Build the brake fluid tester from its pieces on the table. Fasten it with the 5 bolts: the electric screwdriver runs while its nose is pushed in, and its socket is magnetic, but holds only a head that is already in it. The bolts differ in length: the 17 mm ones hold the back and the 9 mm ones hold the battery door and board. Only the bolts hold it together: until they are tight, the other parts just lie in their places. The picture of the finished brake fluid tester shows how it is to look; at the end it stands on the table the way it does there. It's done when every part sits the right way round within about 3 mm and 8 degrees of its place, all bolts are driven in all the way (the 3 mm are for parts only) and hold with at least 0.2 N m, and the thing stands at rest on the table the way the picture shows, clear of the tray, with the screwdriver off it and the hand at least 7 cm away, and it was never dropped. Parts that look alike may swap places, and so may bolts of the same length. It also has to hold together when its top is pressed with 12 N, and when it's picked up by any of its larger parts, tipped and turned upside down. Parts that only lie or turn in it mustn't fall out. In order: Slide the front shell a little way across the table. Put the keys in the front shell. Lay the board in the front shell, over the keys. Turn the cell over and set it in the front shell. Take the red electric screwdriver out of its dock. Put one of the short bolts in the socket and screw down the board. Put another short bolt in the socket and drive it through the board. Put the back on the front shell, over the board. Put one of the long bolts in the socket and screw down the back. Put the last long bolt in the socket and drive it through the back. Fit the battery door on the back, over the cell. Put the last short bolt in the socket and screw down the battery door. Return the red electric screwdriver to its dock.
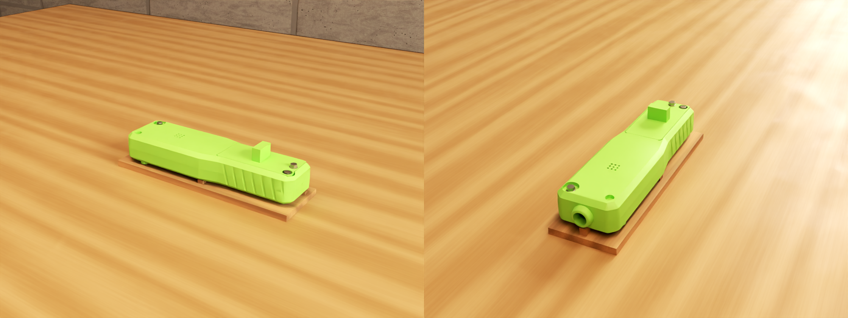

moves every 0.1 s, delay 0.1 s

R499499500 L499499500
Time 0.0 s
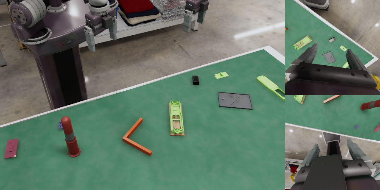C544 R466649474500600501432500427094e412553494 L558659524500600500568500573094e503569549

R499499500
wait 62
B500501499
B502507494
B506518487
B511530478
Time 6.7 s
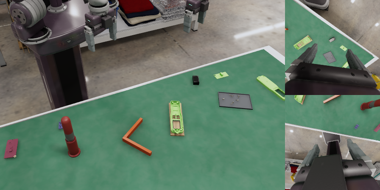C544 R466649474500600501431501428094e412553495 L559659523500600500569500573094e504569549

B514540470
B517548464
B520555459
B522560455
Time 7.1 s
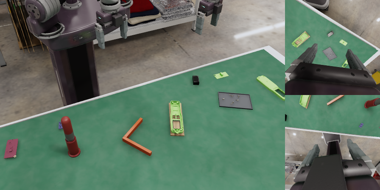C544 R476649479500600501424501434094e423553502 L574659519500600500575500566094e519569550

B523563452
B524564451
B523562453
B521558456
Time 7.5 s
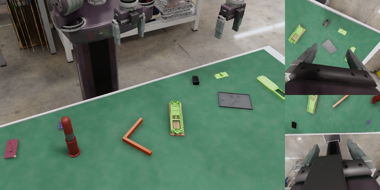C544 R492649483500600501416500446094e442553514 L594659509500600500584500555094e543569547

B519552461
B516544467
B512535474
B508524481
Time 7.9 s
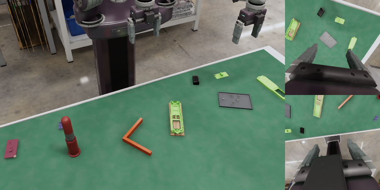C544 R505649484500600501411500455094e459553521 L609659499500600500589500546094e564568542

B505513490
hold
hold
hold
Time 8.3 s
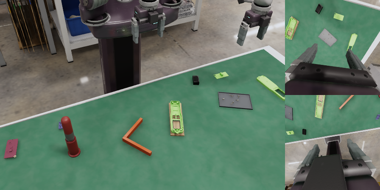C544 R507649484500600501409500457094e464553523 L612659497500600500590500543094e570568541

hold
hold
hold
hold
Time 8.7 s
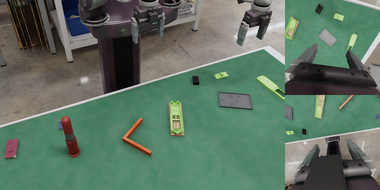C544 R508649485500600501410500457094e465553523 L612659497500600500590500543094e570569540

hold
hold
hold
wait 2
R499500499 L498500499
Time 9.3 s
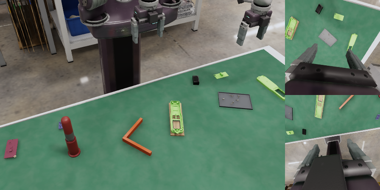C544 R507649485500600501410500457094e464553523 L612659497500600500590500543094e570569540

R498503496 L497502496500501500500
R496507491500501500500 L494505490500502500486
R494512485500502500500 L491509483500503500500
R491517479500502500500 L486513477500504500500
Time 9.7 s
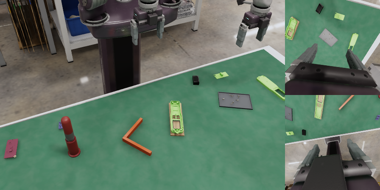C544 R507651482500600501409501458094e465553521 L611661495500600500591500542092e570570539

R488523474500503500500 L481517470500505500500
R485527471499503500500 L477520466499506500500
R482530469499503500500 L473522465499507500500
R480532469499503500500 L470523466499507500500
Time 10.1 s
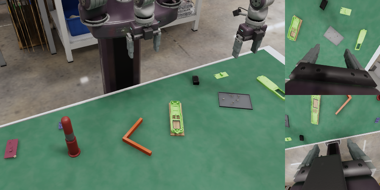C544 R503660472500600502408501462094e469557512 L604668483500600501593500536080e569575530

R478534471499504500500 L469523467499506499500
R476535474499504500500 L468523469499506500500
R473534475499503500500 L468523471499506500500
R470533477499503500500 L467522472499507500500
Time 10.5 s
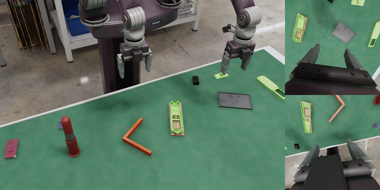C544 R494674459500600502406501467094e471564498 L591678469500600501596500527080e564583520

R469532481499503500500 L467522475499506500500
R471530484498503500500 L466522477499506500500
R475525487498503500500 L465522480499506500500
R481518491499502501500 L465522482499506500500
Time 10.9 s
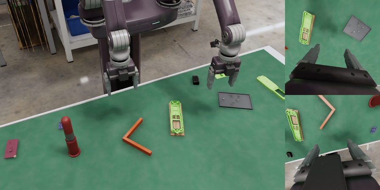C544 R482688451501600502404501471094e468573487 L578688457500600500598500518080e558591512

R487512495499501501500 L465523484499506500500
R493507498 L464524486500505501500
L462524488500505501500
L461524490499506500500
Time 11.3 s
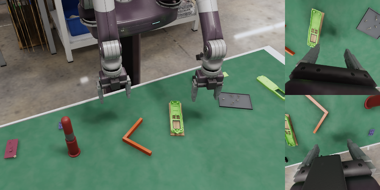C544 R476695448500600501404501473094e466577482 L562698450500600501600500510080e550600505

R500499501500501500500 L462524491499506500500
L465522493499505500500
L470519495499504501500
L477514497499503501500
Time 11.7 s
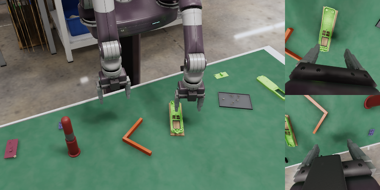C544 R476695447500600501404501474094e466577482 L546708446501600501600499502080e541609501

L485508498499502500500
L491504500500502500500
hold
hold
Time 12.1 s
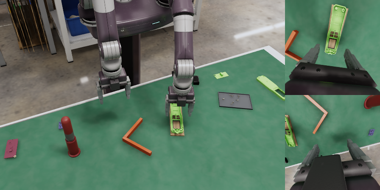C544 R476695447500600501404501474094e466577482 L539713445501600500600499498080e537613500

L500499501
L500499501
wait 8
L500500501499500500490
L501502501
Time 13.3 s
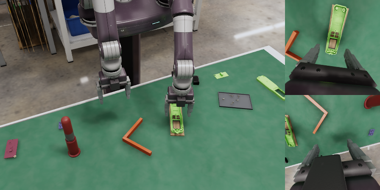C544 R476695447500600501404501474094e466577482 L539713445500600500600500498080e537613500

L501506501
L501512501
L501516501
L501517502
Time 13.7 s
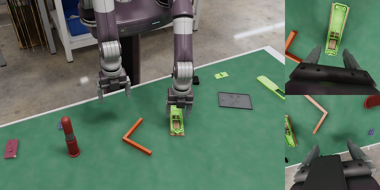C544 R476695447500600501404501474094e466577482 L539716444500600500600500498070e537615499

L501516503500501500500
L501514503
L500512502
L500510501
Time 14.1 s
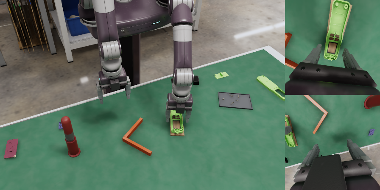C544 R476695447500600501404501474094e466577482 L539723445500600500600500497070e538621498

L499508501
L499506501
L500503501
L500501501
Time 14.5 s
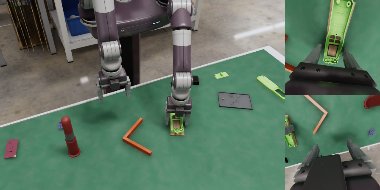C544 R476695447500600501404501474094e466577482 L539727445500600500600500497070e537625498

hold
hold
L500499501500500500475
hold
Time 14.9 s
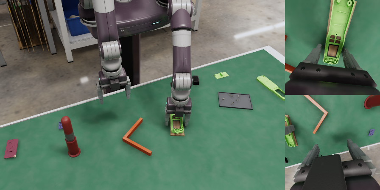C544 R476695447500600501404501474094e466577482 L539728445500600500600500497070e537625498

hold
hold
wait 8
L500499503500499500500
L500499504500498500500
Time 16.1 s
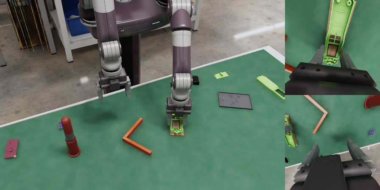C544 R476695447500600501404501474094e466577482 L539728445500600500600500497050e537625498

L499499508500497500500
L497498511500495500500
L496498513500494500500
L496498514500494500500
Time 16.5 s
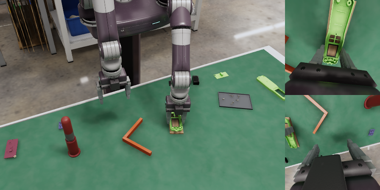C544 R476695447500600501404501474094e466577482 L538728448500600500600500503050e537623499

L496499516500494500500
L496498515500493500500
L496498515500493500500
L496498514500494500500
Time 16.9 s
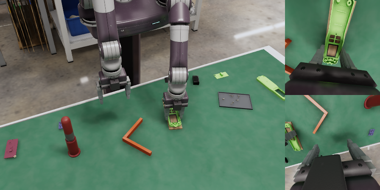C544 R476695447500600501404501474094e466577482 L536727454500600499599500512050e536618500

L496499513500494501500
L497499514501494501500
L497499511500495500500
L498499508500497500520
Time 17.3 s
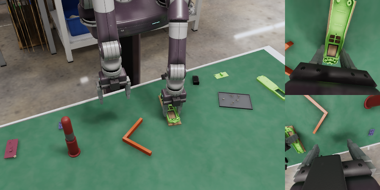C544 R476695447500600501404501474094e466577482 L535727459500600500598500521050e535614501

hold
L500499502
hold
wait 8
L500498501500500500510
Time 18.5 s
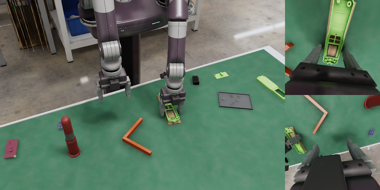C544 R476695447500600501404501474094e466577482 L534727460500600500597500523070e535614501

L500494501
L500488501
L500481501
L500476500
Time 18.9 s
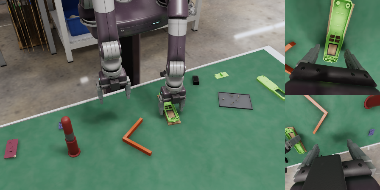C544 R476695447500600501404501474094e466577482 L534724460500600500597500523080e534612502

L499474501
L500476502
L500482502
L500488501
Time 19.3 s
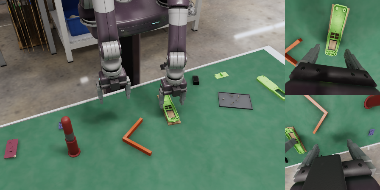C544 R476695447500600501404501474094e466577482 L534714460500600499597500523080e534603504

hold
hold
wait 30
R499499501
R496500499
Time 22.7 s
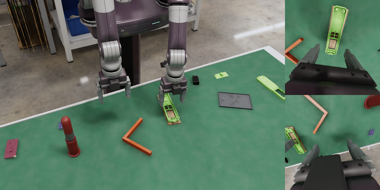C544 R476695447500600501404501474094e466577482 L534712460500600500597500523080e534601505

R492502497500500500482
R485505495
R478507493500501500500
R470511490
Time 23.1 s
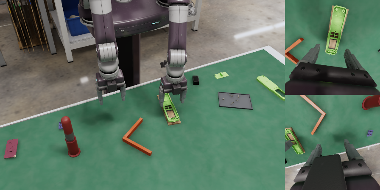C544 R472696446501600501404501473076e464578480 L534712460500600500597500523080e534601505

R465513489499502500500
R461514490
R459514490499502501500
R457514493500502501500
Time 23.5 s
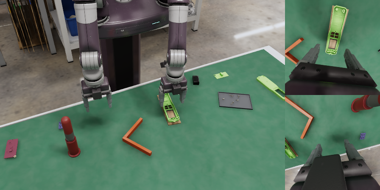C544 R458702441501600501403502476076e455583475 L534713460500600500597500523080e534601505

R457514496500502501500
R457514499499502501500
R458514502
R459514505499502501500
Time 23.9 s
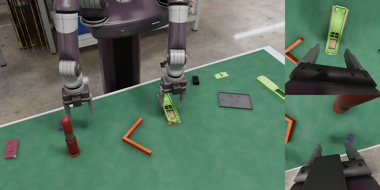C544 R440708439501600501402501478076e443589471 L534713460500600500597500523080e534601505

R461514506
R466512506500501501500
R472510506500501501500
R481507505
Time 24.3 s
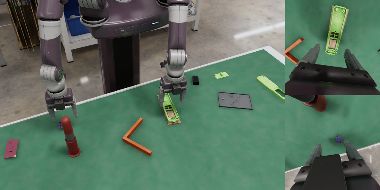C544 R424714441501600501402501480076e432594471 L534712460500600500597500523080e534601505

R489504504
R495501502
hold
hold
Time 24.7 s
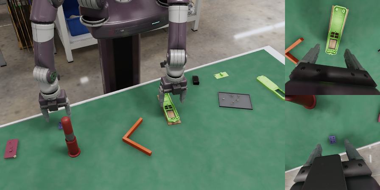C544 R418717442501600500402501481076e428596471 L534712460500600500597500523080e534601505

hold
hold
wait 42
R500500501500501500465
R500503501
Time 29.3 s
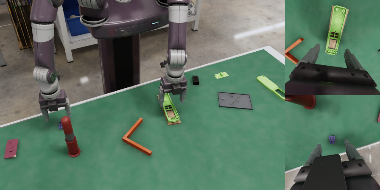C544 R418717442500600500402501481076e428596471 L534712460500600500597500523080e534601505

R500508502
R500515503
R500520504
R500521504500501500500
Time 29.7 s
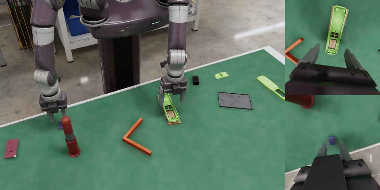C544 R418721442501600501402501482041e427600470 L534712460500600500597500523080e534601505

R500519504
R501515504
R501510502
R500506501
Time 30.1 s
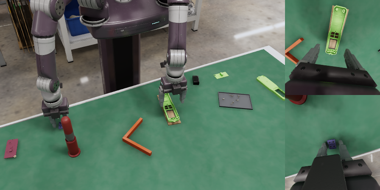C544 R418729443501600501402501483041e426607467 L534713460500600500597500523080e534601505

R500503502
hold
hold
L500499501
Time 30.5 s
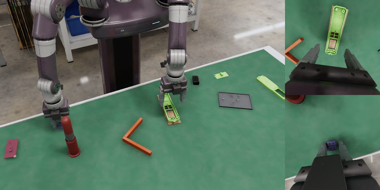C544 R418731443500600500402500483041e426608467 L534712460500600500597500523080e534601505

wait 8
R500499501500500500490
R500496501
R500495501
hold
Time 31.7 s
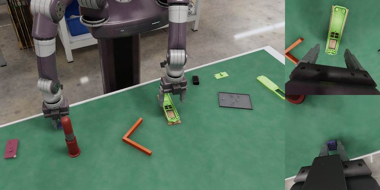C544 R417730443500600500402500482031e426608467 L534712460500600500597500523080e534601505

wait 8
R501499501500500500491
hold
hold
hold
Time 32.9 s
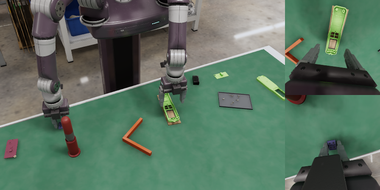C544 R418730443500600501402500482031e426607467 L534712460500600500597500523080e534601505

hold
hold
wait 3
R500497501
R500495501
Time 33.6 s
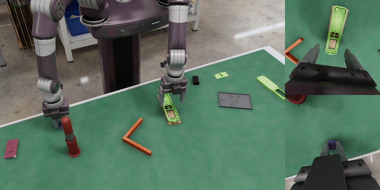C544 R418730443500600501402500483025e426607467 L534712460500600500597500523080e534601505

R501488502
R501480502
R500474501
R500471500
